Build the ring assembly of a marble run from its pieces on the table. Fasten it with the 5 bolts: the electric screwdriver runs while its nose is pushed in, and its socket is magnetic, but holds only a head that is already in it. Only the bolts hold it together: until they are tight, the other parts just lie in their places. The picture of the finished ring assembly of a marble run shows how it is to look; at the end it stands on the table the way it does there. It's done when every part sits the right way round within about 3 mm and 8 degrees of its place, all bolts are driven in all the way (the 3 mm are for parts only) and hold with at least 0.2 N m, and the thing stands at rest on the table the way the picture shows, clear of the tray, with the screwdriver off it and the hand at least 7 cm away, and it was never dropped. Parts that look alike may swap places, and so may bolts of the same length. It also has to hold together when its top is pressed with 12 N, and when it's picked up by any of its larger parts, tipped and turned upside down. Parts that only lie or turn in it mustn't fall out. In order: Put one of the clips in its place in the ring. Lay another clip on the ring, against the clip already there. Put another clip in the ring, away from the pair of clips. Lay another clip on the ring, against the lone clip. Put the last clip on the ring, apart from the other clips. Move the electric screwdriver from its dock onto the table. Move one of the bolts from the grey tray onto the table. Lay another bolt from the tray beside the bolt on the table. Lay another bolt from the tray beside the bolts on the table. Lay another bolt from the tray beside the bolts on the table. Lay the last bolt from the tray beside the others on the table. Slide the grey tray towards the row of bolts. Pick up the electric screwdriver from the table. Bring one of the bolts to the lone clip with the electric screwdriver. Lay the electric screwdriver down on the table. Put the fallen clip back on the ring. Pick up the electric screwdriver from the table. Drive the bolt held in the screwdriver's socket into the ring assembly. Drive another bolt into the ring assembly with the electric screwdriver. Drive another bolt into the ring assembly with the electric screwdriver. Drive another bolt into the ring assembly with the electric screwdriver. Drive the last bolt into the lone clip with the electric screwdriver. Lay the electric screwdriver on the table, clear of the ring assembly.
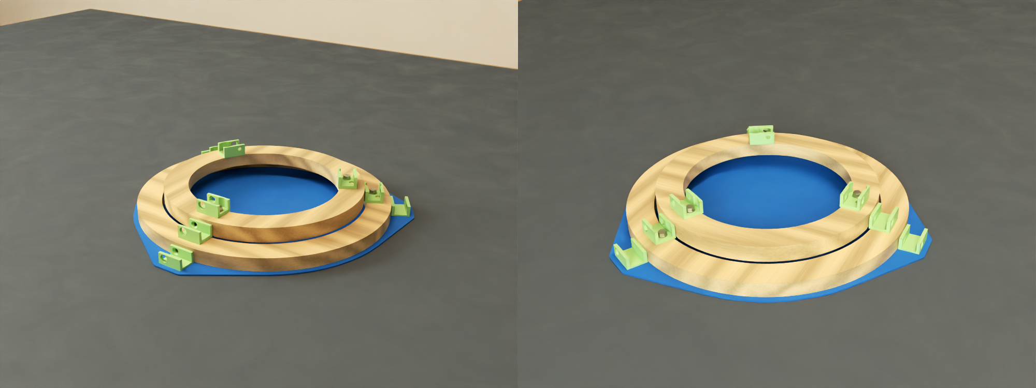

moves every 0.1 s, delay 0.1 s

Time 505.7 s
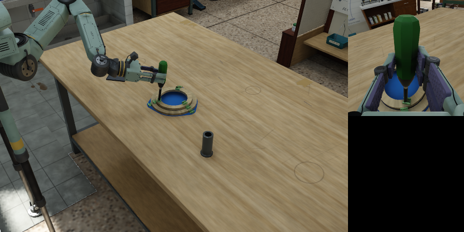C539 R483695554594528518514514402033e385639614

R501500498500500501500e503510504
R502500497501500501500e504511503
R502501496501500502500e504511502
R501501496501500501500e504512502
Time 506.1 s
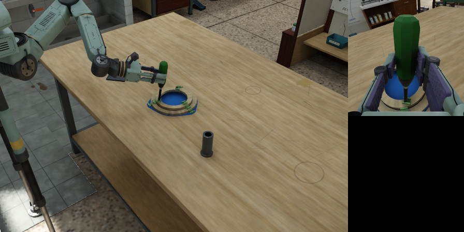C539 R484695553594529519514516402033e387643615

R501501497
hold
hold
hold
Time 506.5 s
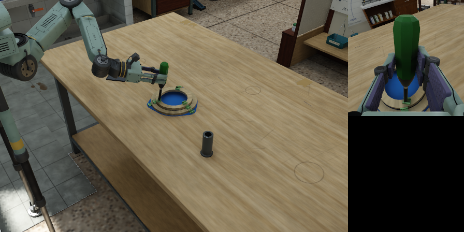C539 R484695553594529519515518403033e387645615

hold
hold
R500501498499501500500
hold
hold
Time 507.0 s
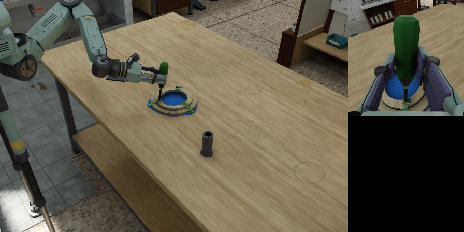C539 R484695552594529519514518403033e387645615

hold
hold
hold
hold
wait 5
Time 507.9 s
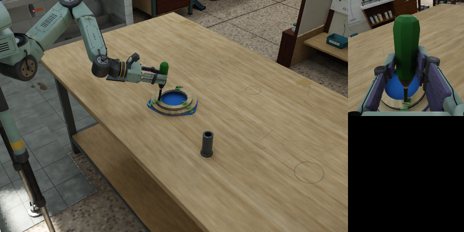C539 R484695552594529519514518403033e387644615

hold
hold
hold
hold
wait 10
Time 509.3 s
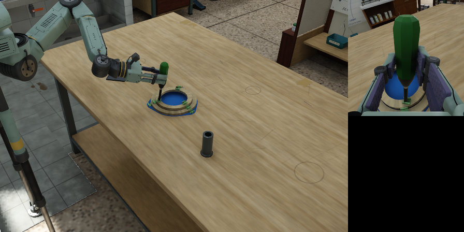C539 R484695552594529519514518403033e387645615

hold
hold
hold
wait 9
R500501499500500500515
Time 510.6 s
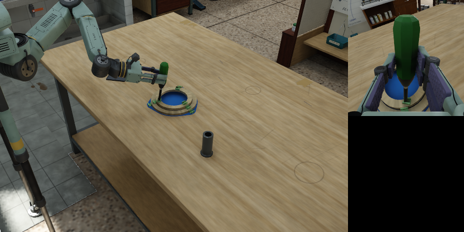C539 R484695552594529519514518403033e387644615

hold
R500501499500500500504
hold
hold
